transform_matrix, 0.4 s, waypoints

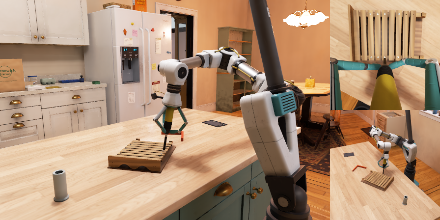R 505 77 106, 14 7 -99, 1 -100 -7, 20, tips 0 -17 166, 15 8 166, -13 7 166. Base. Camera -239 854 446, 68 -71 -20, -72 -69 -1
matrix: 0.989 0.008 0.145 0.505 -0.002 -0.997 0.073 0.077 0.145 -0.072 -0.987 0.106; gripper: 0.020; thumb: 0.000 -0.017 0.166; index: 0.015 0.008 0.166; middle: -0.013 0.007 0.166
base: 0.000 0.000 0.000

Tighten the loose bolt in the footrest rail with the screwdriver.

matrix: 0.986 0.009 0.166 0.505 -0.005 -0.997 0.083 0.076 0.166 -0.083 -0.983 0.102; gripper: 0.005; thumb: 0.000 0.003 0.153; index: -0.012 -0.009 0.142; middle: 0.006 -0.004 0.151
